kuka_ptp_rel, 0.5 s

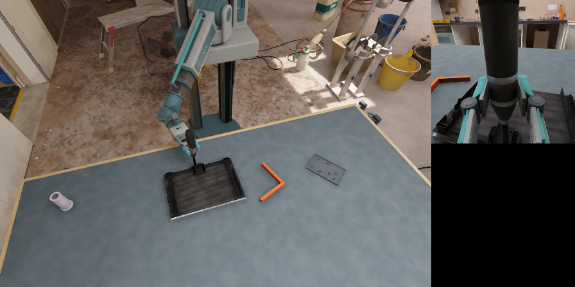R joints 42 60 37 37 107 -65 55, 610 -240 153, 95 30 1, 30 -95 1, 34. Torso joints 690. Base. Camera 1177 -277 909, -59 14 -79, 27 96 -3

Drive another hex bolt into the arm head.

PTP_REL {A1 -0.23, A2 3.10, A3 -8.2, A4 -8.2, A5 -1.85, A6 1.36, A7 2.60}
GRIP(0.0)
